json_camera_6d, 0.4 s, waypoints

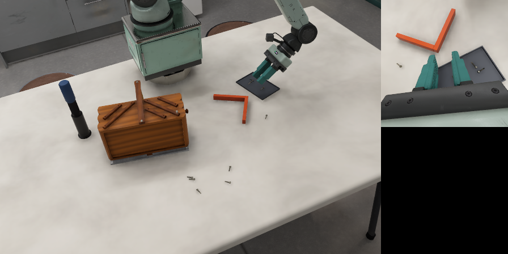R 256 -185 1356, -64 68 34, -33 -65 68, 28. Camera 920, -8 -71 -70
{"arm": {"position": [0.256, -0.185, 1.356], "rotation": [-0.689, -0.326, -0.647, -0.331, -0.653, 0.681], "gripper": 0.028}}

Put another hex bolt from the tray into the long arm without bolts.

{"arm": {"position": [0.282, -0.185, 1.390], "rotation": [-0.526, -0.316, -0.790, -0.581, -0.545, 0.604], "gripper": 0.028}}
